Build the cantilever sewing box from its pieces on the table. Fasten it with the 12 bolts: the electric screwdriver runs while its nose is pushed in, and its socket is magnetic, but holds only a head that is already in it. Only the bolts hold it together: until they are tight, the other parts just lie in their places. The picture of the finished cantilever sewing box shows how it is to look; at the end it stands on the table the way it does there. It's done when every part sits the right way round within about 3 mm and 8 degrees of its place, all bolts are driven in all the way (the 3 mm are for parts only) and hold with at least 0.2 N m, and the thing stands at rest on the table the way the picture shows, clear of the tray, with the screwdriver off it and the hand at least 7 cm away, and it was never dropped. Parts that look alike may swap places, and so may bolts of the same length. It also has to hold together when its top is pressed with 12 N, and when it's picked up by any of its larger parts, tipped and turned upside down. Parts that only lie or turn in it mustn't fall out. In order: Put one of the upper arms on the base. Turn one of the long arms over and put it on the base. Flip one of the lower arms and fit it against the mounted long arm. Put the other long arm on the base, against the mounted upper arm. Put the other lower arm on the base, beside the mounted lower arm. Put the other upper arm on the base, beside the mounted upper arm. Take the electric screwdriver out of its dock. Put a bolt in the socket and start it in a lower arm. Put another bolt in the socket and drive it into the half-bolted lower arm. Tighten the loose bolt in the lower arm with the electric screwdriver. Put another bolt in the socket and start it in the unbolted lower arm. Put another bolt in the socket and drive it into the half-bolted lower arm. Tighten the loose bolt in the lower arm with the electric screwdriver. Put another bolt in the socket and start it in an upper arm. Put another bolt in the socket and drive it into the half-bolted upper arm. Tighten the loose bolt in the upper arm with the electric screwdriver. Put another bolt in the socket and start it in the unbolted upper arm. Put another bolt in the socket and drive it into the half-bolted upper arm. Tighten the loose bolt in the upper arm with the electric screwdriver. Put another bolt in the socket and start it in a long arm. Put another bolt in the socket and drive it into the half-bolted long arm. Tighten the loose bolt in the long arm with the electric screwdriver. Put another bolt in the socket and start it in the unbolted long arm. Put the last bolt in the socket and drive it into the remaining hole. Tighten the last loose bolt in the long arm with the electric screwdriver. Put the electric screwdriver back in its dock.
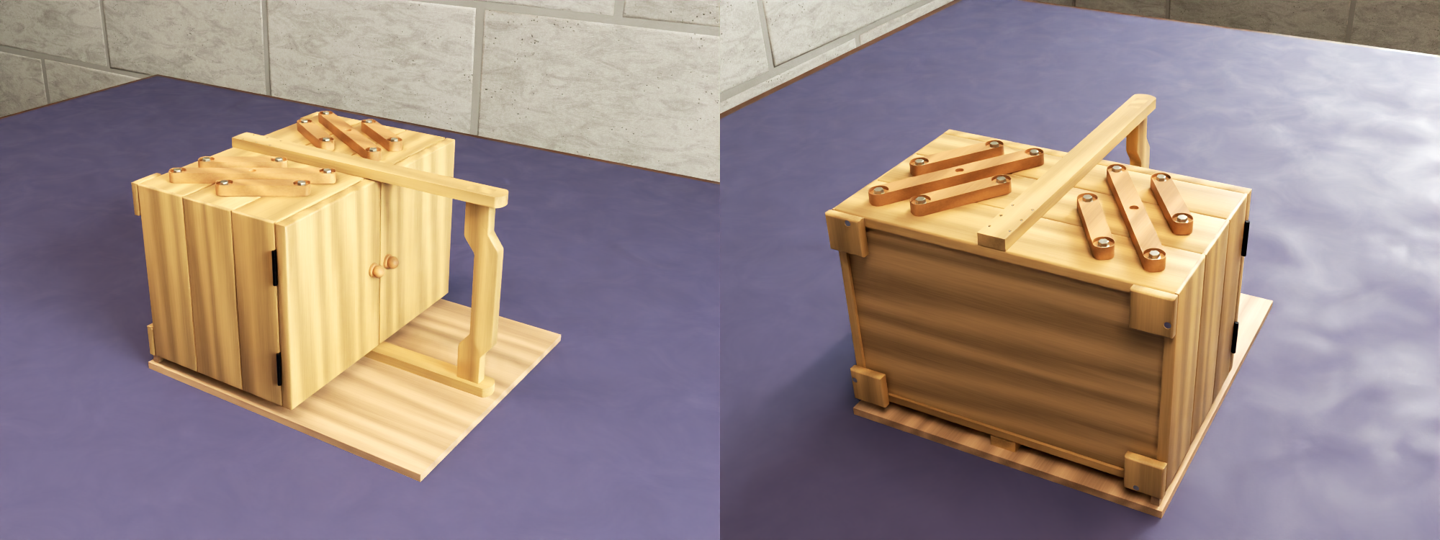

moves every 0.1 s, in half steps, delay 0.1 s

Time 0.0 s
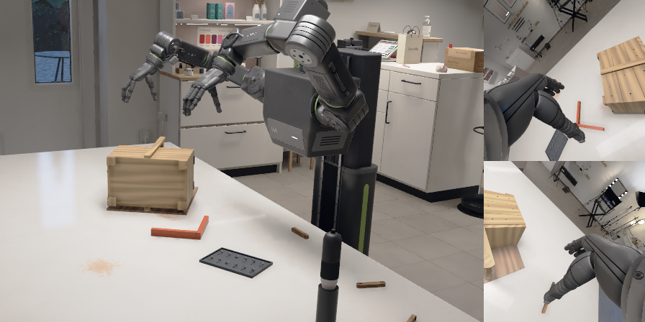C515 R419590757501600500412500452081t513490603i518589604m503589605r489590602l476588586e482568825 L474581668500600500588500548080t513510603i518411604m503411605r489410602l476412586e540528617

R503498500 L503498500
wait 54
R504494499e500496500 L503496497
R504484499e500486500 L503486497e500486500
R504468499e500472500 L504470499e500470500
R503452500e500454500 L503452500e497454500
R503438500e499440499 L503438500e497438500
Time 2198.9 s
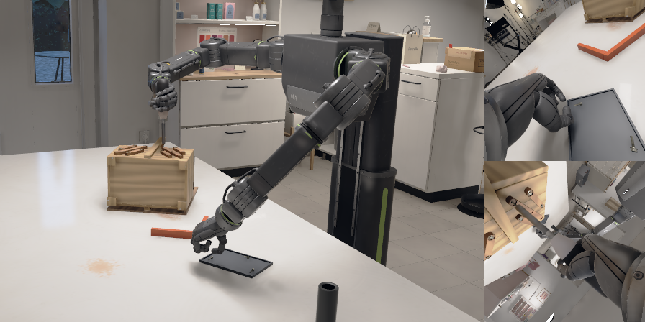C515 R439585696460521411591517463000t514538602i518547604m505528598r489539603l477539591e477554803 L485653593505597522597500477003t514472591i515449592m506463562r492466556l483468550e556558588

hold
hold
R504496502t499512496
hold
Rt499512495
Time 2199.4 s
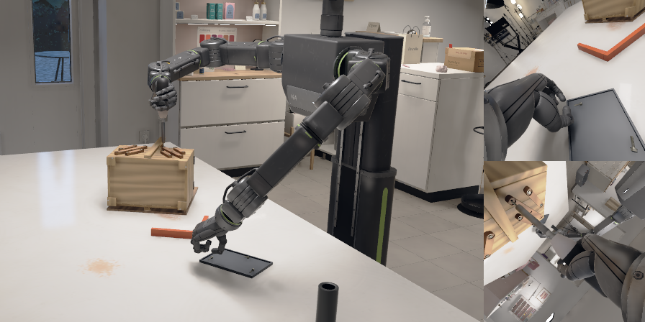C515 R438584696460520411591517463000t514538602i518547604m505528598r489539603l477539591e477554803 L485653593505597522597500477003t514472591i515449592m506463562r492466556l483468550e556558588

hold
hold
hold
hold
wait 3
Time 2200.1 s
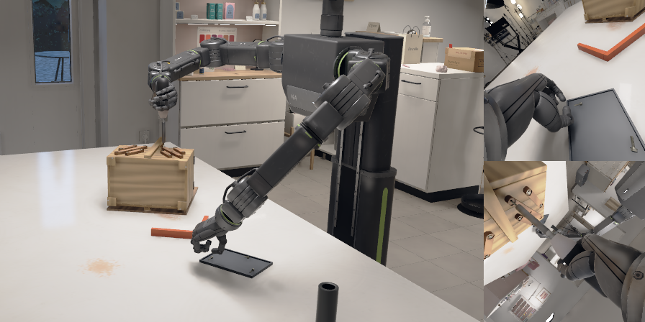C515 R439584696460520411591517463000t514539602i518547604m504528598r489539603l477539591e477554803 L485653593505597522597500477003t514472591i515449592m506463562r492466556l483468550e556558588

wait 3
R503498500
R504500499
hold
R504500499l501499500
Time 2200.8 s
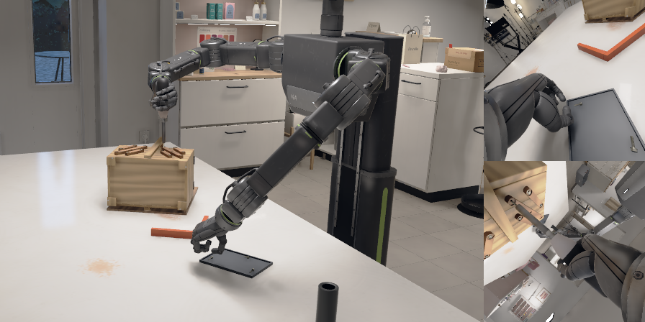C515 R439585696460520411591517463000t514539602i518547604m504528598r489539603l477539591e477554803 L485653593505597522597500477003t514472591i515449592m506463562r492466556l483468550e556558588

R503500500
R503502500
hold
hold
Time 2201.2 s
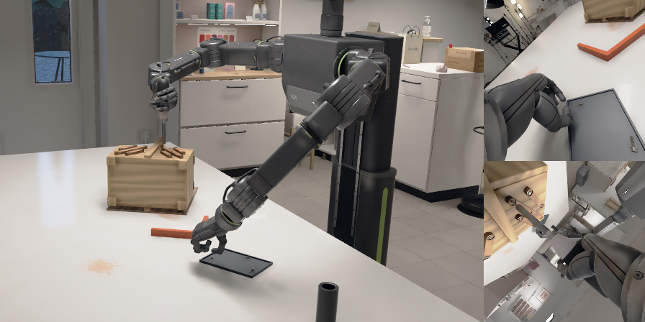C515 R439585696460520411591517463000t514539602i518547604m504528598r489539603l476540592e477554803 L485653593505597522597500477003t514472591i515449592m506463562r492466556l483468550e556558588

hold
hold
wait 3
R503496500l502498499
R503492500
